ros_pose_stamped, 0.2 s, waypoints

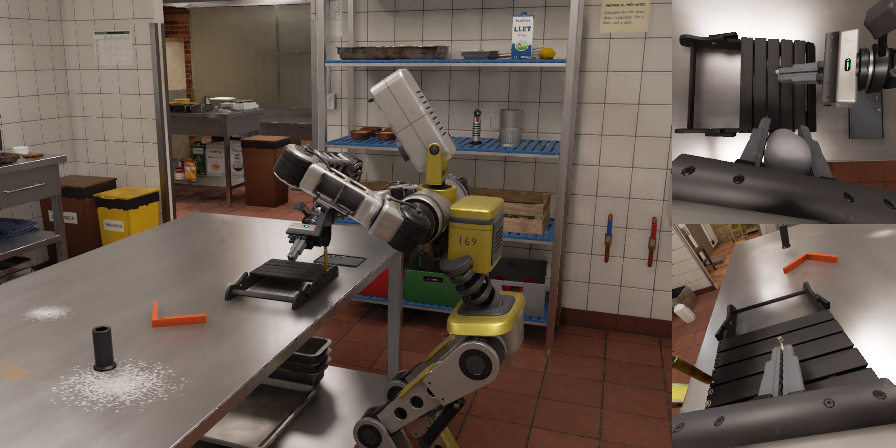R 472 -3 73, 4 88 -47, 100 -4 0, 2. L 370 4 168, 42 -7 -90, -16 -99 0, 34. Base. Camera -442 1716 653, 40 -89 -24, -91 -41 -1
right_pose: {position: {x: 0.4720, y: -0.0030, z: 0.0731}, orientation: {x: -0.619, y: -0.593, z: -0.371, w: 0.357}}
right_gripper: {position: 0.0017}
left_pose: {position: {x: 0.3700, y: 0.0044, z: 0.1685}, orientation: {x: 0.973, y: -0.080, z: 0.218, w: 0.018}}
left_gripper: {position: 0.0344}
base: {forward: 0.0000, left: 0.0000, turn_left: 0.000}

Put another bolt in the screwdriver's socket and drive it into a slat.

right_pose: {position: {x: 0.4713, y: 0.0134, z: 0.0603}, orientation: {x: -0.621, y: -0.592, z: -0.371, w: 0.356}}
right_gripper: {position: 0.0002}
left_pose: {position: {x: 0.3701, y: 0.0043, z: 0.1675}, orientation: {x: 0.973, y: -0.080, z: 0.217, w: 0.018}}
left_gripper: {position: 0.0244}
